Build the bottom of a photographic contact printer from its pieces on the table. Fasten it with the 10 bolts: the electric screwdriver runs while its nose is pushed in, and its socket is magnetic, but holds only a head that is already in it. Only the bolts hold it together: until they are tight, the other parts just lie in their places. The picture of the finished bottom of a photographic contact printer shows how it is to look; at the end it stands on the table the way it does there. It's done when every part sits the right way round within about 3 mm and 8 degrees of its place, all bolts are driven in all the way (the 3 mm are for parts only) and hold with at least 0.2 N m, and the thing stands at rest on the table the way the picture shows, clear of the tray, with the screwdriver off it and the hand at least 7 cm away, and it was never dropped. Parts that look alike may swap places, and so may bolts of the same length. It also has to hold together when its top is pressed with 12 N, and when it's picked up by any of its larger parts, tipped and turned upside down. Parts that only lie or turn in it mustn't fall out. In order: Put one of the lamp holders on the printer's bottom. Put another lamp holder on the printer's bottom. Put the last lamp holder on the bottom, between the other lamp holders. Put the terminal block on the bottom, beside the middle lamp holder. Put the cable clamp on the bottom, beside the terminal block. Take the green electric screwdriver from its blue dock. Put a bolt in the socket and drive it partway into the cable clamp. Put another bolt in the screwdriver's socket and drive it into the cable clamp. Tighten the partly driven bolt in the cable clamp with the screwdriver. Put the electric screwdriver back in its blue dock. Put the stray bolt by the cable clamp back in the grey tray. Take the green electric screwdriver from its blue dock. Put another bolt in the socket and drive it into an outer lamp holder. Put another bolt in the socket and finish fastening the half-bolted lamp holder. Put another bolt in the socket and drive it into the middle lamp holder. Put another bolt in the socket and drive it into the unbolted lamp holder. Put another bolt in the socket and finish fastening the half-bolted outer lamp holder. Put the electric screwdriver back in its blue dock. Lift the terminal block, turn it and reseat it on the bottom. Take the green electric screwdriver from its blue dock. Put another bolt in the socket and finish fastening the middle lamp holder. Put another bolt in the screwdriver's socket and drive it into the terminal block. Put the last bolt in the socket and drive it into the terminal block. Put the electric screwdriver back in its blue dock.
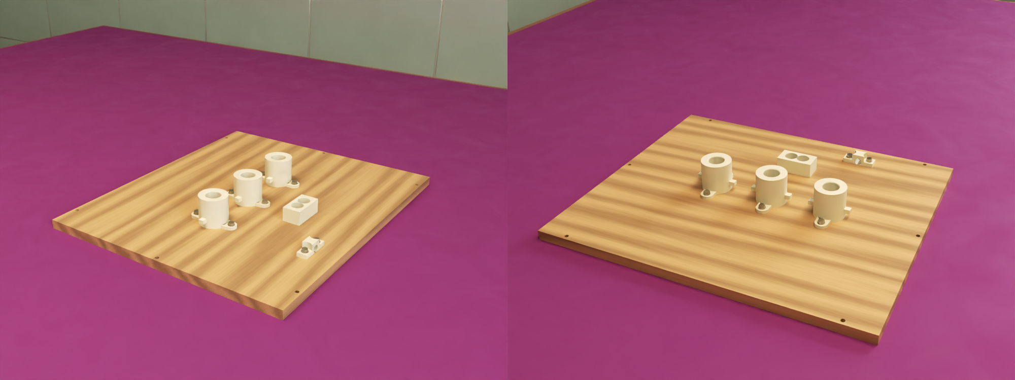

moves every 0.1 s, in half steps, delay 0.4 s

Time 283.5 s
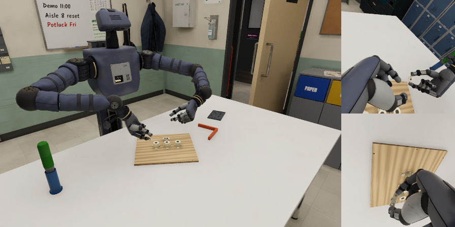C523 R474621465592535481478585549015t515527624i515569625m506544565r490542558l478541552e363567443 L500605480409541496488482598013t515473624i515433625m506457574r490459566l479461560e541573585

R516482535481482472500i501494499
R510488524487488480500
R505494513494492488500
R503498505497496495500
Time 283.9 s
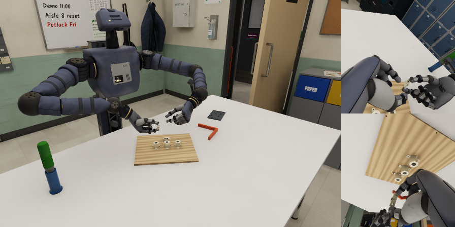C523 R481613475600500497500596527015t515527624i515569625m506544565r490542558l478541552e362573445 L496607479409540495487482598013t515473624i515433625m506457574r490459566l479461560e541574584

hold
R500500500t500506498
hold
hold
